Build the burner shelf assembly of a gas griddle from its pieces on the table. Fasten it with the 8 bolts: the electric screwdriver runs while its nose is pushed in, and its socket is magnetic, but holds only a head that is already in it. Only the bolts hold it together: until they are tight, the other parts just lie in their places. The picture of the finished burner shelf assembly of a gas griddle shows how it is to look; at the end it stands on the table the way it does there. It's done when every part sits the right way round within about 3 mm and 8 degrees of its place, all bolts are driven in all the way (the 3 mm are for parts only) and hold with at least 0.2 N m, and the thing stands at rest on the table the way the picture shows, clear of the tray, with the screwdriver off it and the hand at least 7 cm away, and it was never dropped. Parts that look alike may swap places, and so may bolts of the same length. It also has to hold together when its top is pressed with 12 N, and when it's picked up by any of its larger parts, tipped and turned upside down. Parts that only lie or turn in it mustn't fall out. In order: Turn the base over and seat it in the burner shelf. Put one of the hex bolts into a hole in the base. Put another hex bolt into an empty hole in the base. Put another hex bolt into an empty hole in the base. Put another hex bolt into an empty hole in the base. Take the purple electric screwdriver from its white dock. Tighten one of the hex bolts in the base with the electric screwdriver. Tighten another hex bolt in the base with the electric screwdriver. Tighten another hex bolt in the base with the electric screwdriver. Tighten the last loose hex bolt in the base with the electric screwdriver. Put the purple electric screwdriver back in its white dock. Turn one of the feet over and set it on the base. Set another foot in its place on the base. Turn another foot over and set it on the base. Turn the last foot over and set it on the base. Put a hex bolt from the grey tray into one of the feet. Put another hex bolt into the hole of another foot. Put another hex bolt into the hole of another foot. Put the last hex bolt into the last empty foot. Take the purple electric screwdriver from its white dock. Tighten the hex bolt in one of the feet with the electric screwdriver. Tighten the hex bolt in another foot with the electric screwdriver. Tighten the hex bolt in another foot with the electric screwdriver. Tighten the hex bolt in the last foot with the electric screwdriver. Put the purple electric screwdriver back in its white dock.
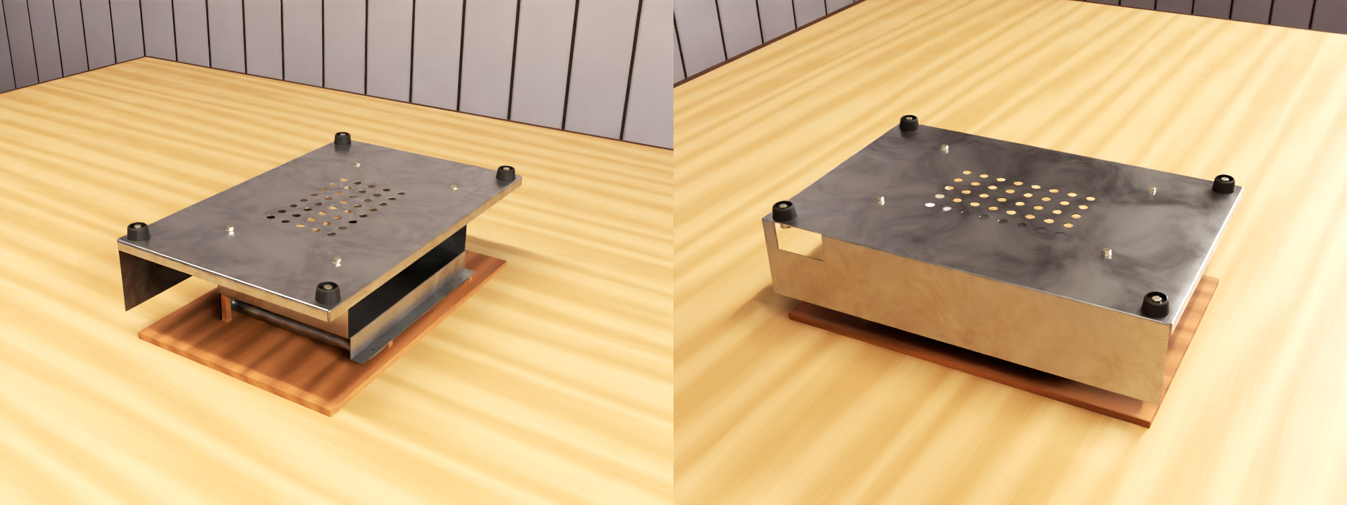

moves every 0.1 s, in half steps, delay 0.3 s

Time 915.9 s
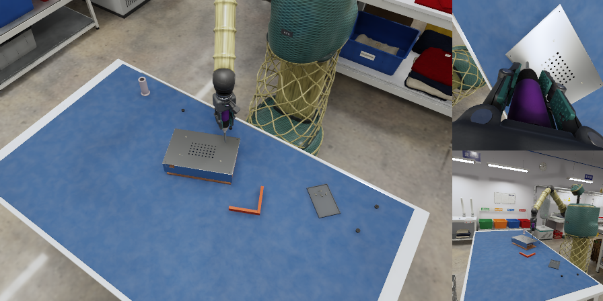C554 R492785494500600499408500462034e498649586

hold
hold
R500498500
hold
hold
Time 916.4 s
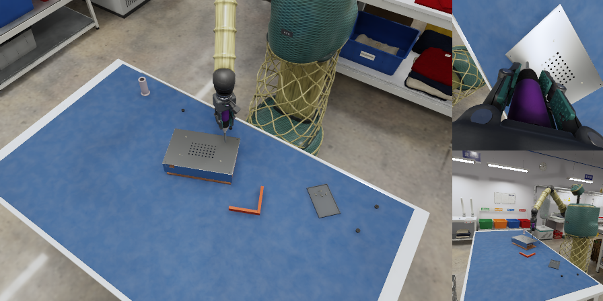C554 R492785494500600499408499462034e498649586

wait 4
R500502500
R500504500
R502508500
R502510500
R500508500
hold
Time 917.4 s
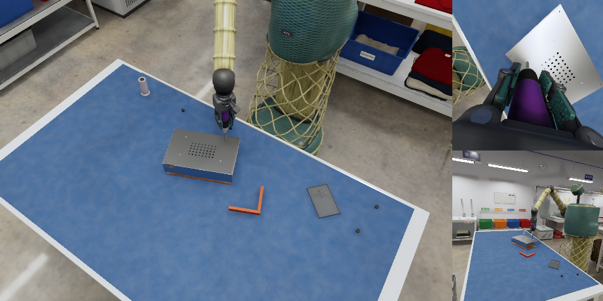C554 R492785494500600499408500462034e498649586

hold
hold
hold
R502506500
hold
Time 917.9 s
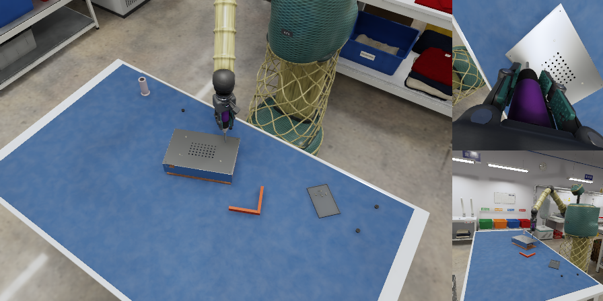C554 R492786494500600499408500462034e498649586

hold
R500506500
hold
hold
hold
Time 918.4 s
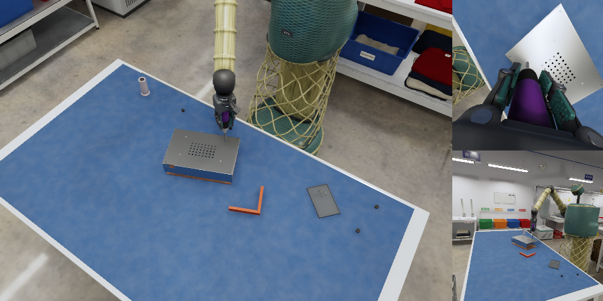C554 R492786494500600499408500462034e498649586

hold
hold
hold
hold
R500506500
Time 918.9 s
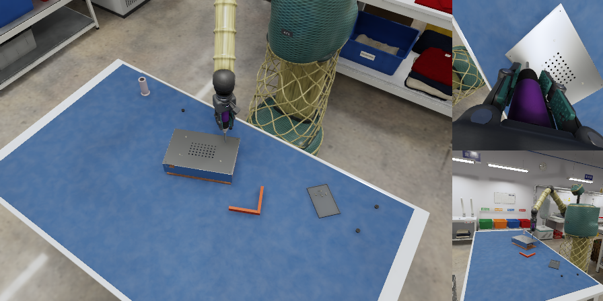C554 R492786494500600499408500462034e498650586

R500508500
hold
R500508500
hold
R500508500
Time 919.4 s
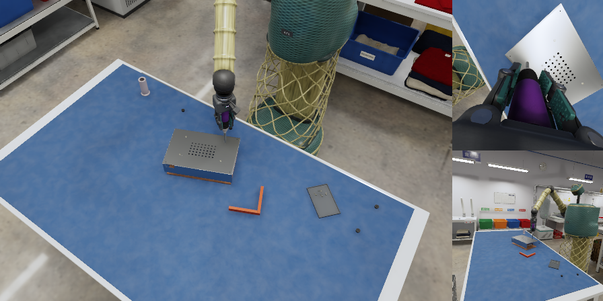C554 R492786494500600499408500462034e498650586

hold
R500510500
hold
hold
hold
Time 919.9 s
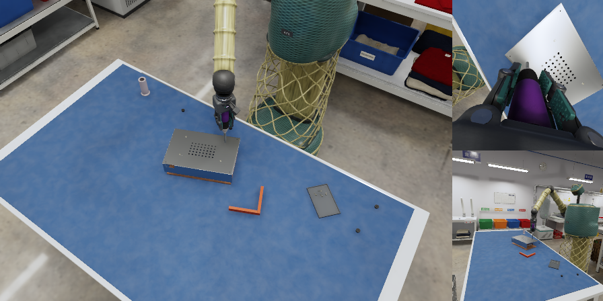C554 R492786494500600499408500462034e498650586

R502510500
hold
hold
R500508500
hold
